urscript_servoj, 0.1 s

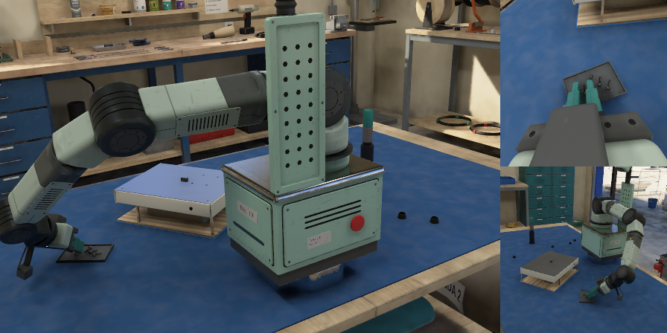R joints -86 85 -36 63 -7 60 123, 341 400 30, 54 -54 -65, -71 -71 0, 14. Camera -847 588 608, 82 -46 -34, -50 -86 -5
servoj([-1.5000, 1.4875, -0.6279, 1.1057, -0.1215, 1.0550, 2.1503])
rq_move(218)

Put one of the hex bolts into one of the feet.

servoj([-1.4985, 1.5047, -0.6289, 1.0873, -0.1219, 1.0639, 2.1564])
